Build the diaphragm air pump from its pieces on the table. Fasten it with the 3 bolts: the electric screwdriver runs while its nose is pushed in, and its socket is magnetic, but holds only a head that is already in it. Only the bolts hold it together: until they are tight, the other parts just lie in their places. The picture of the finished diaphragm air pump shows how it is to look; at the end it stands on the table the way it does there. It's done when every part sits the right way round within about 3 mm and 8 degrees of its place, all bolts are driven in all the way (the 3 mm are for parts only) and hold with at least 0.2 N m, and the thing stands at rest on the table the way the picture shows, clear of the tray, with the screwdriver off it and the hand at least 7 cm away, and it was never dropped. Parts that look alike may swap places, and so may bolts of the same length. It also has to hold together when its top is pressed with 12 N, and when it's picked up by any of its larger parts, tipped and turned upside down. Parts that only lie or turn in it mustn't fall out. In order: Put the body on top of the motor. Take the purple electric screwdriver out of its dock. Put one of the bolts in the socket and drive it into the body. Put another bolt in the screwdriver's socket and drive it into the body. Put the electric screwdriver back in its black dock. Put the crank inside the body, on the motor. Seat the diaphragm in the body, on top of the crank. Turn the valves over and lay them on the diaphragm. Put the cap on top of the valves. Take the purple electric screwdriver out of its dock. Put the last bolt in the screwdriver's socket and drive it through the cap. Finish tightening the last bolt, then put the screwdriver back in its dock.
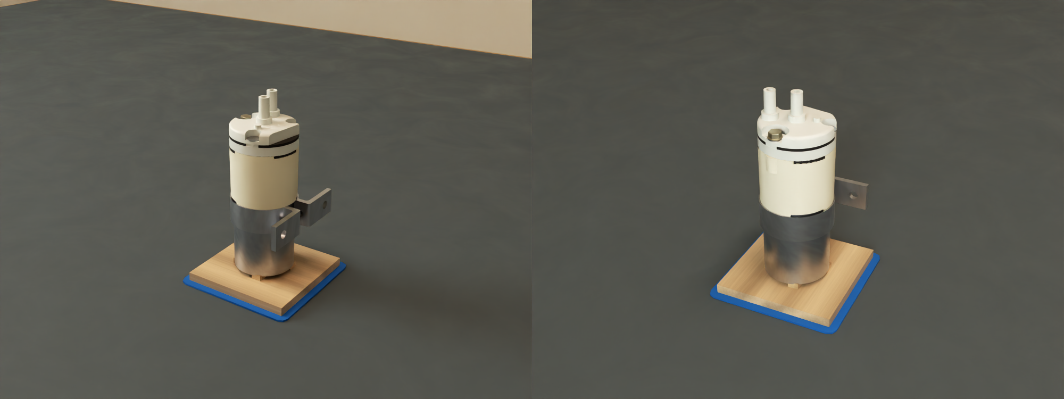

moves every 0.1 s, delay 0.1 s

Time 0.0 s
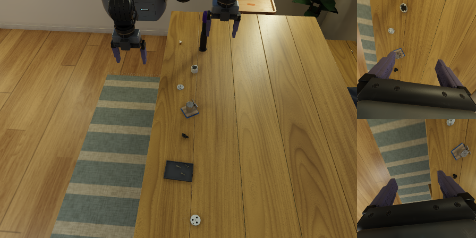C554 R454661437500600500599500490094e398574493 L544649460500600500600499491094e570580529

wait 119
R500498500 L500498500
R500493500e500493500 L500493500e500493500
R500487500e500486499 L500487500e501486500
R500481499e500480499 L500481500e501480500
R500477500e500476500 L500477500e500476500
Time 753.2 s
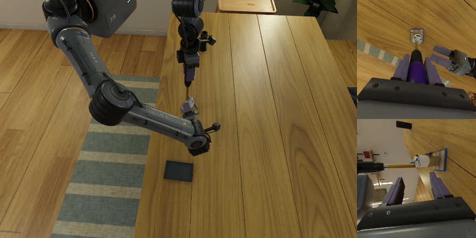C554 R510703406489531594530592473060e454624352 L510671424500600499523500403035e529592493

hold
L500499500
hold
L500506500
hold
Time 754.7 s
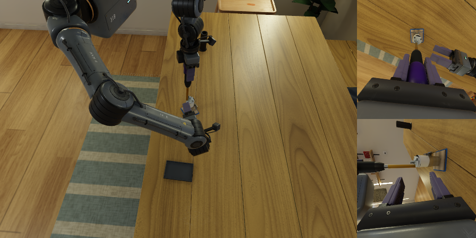C554 R510703406489531594530592473060e454624352 L510671424500600499523500403035e529592493

L500506500
hold
L500499500
hold
L500506500
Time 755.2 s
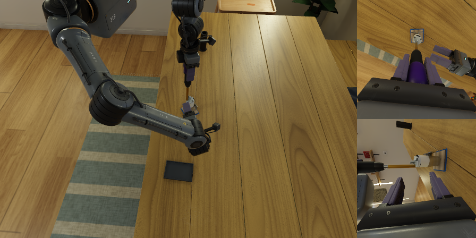C554 R510703406489531594530592473060e454624352 L510671424500600499523500403035e529592493

hold
L500499500
hold
L500506500
hold
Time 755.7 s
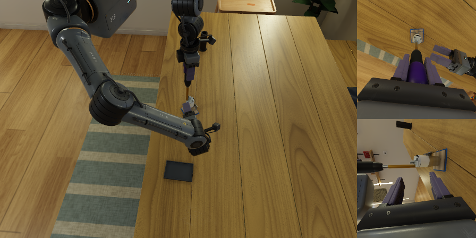C554 R510703406489531594530592473060e454624352 L510670424500600499522499403035e529592493

L500499500
hold
L500506500
hold
L500499500
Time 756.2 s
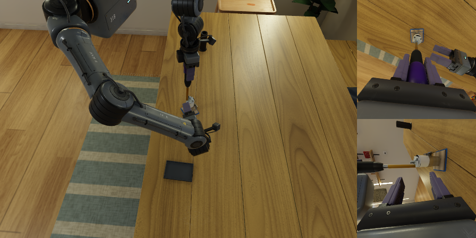C554 R510703406489531594530592473060e454624352 L510671424500600499522499403035e529592493

L500496500
hold
hold
hold
hold
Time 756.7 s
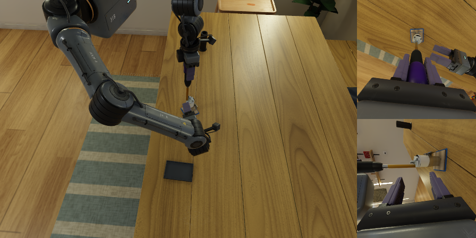C554 R510703406489531595530592473060e454624352 L510670424500600499522499402035e529591494

L500502500
L500507500
hold
L500499500
hold
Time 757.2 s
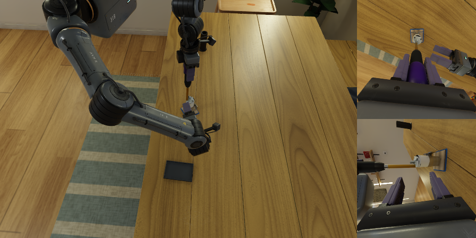C554 R510703406489531594530592473060e454624352 L510671424500600499523499403035e529592494

L500506500
hold
L500499500
hold
L500506500
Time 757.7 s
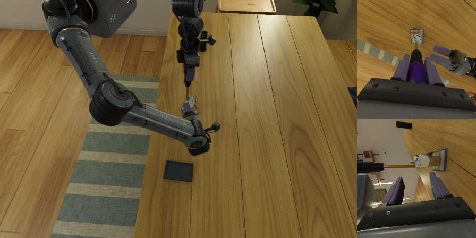C554 R510703406489531594530592473060e454624352 L510671424500600499523499403035e529592493

hold
L500499500
hold
L500506500
hold
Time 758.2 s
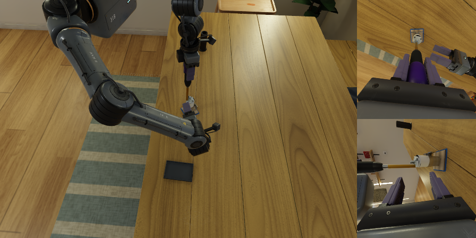C554 R510703406489531594530592473060e454624352 L510670424500600499522499403035e529592493

L500499500
hold
L500506500
hold
L500499500
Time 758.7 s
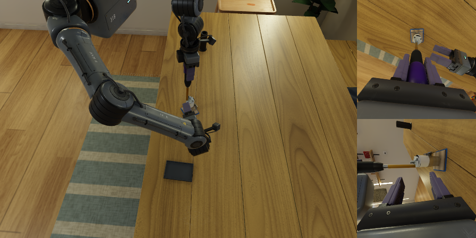C554 R510703406489531594530592473060e454624352 L510671424500600499522499403035e529592493

hold
L500506500
hold
L500499500
hold
